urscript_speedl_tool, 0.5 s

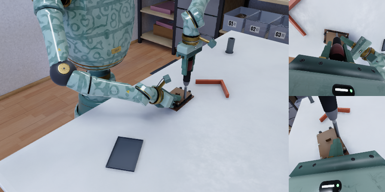R 142 645 955, 72 44 54, 60 0 -80, 0. L 175 521 972, 0 100 0, -67 0 -75, 34. Base. Camera 1446, 0 55 83, 100 0 0

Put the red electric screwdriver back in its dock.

speedl(in_tool([0.000, 0.000, 0.000, 0.00, 0.00, 0.00]), a=5) # right
rq_move(254) # right
speedl(in_tool([-0.001, -0.002, -0.050, 0.00, 0.00, 0.00]), a=5) # left
rq_move(198) # left
set_base([0.000, 0.000, 0.000])
